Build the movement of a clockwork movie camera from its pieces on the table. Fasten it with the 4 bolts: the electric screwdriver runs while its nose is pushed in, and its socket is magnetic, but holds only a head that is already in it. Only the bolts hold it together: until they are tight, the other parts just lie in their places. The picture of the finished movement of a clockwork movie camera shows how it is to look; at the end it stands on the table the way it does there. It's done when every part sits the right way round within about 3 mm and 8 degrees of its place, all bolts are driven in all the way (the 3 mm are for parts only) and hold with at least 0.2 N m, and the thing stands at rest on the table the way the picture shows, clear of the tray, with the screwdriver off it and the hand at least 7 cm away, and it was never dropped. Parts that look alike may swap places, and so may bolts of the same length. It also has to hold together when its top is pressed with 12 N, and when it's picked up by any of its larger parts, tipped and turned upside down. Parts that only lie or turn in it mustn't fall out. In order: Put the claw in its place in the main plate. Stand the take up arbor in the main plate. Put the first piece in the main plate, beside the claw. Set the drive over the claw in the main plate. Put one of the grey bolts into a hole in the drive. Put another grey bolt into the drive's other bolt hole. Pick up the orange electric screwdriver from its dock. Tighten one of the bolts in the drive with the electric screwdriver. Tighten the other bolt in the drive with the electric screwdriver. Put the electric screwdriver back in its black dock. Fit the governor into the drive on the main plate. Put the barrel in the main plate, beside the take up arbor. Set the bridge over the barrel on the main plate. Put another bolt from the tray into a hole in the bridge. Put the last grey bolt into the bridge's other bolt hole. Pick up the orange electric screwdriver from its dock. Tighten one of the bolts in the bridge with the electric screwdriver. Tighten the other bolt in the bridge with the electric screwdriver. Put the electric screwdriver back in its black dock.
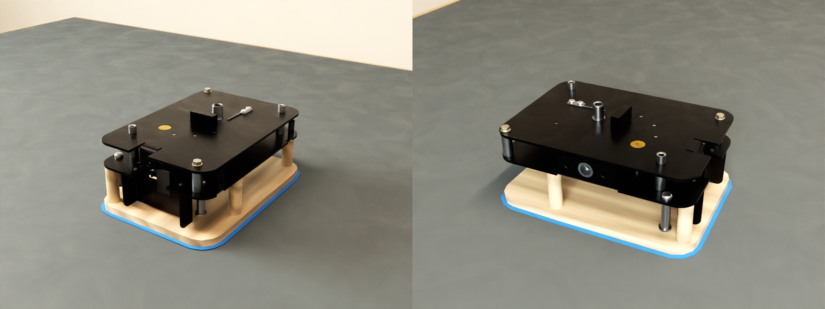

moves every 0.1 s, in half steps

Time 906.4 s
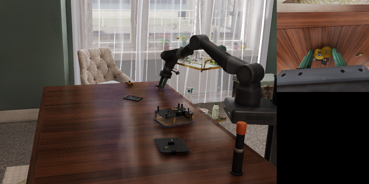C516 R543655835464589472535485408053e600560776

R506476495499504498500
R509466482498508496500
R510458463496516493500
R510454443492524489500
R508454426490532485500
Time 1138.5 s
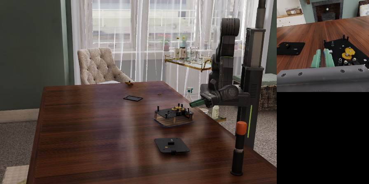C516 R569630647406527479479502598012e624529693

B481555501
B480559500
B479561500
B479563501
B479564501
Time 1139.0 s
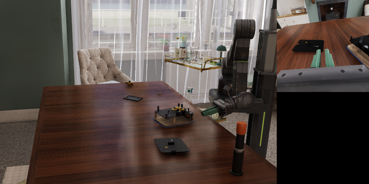C516 R578630613406527479479502598012e633529659

B478564500
B479561500
B480558501
B482554501
B484549500
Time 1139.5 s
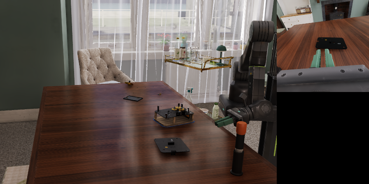C516 R587630579406527479478502598012e642529625

B486542500
B488535500
B491527500
B494518500
B497509500
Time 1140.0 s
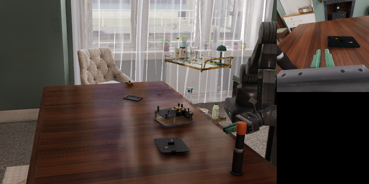C516 R591630563406527479479502598012e646529607

hold
hold
hold
hold
hold
hold
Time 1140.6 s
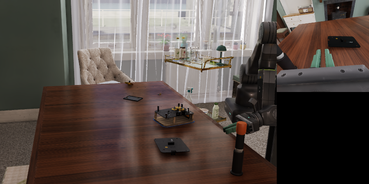C516 R591630563406527479478502598012e646529606

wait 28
R501498502500500500505
R499494498498500496500
R499484494497500490507
R500468487495502482500
R500452478491504473507
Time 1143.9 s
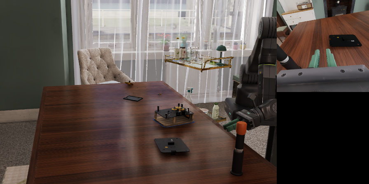C516 R591625560409536479480507598026e647524610

R501442468488508461500
R502438461487510453508
R506438456486510448500
R506442456486512447509
R506450456487514446500
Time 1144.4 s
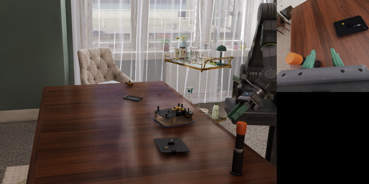C516 R592609549432571480498526597043e650509626

R505458454490516447508
R507464453493518447500
R510468454494520446506
R509474457494520446500
R509478457496520446503
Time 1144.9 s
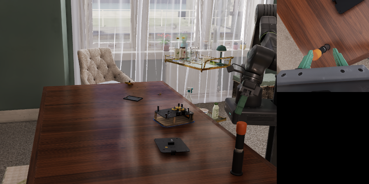C516 R594600535472594483529526592060e646510625

R508484455501522445500
R507492453503522446500
R506504461504520452500
R507512469504518460500
R505518479504514469500
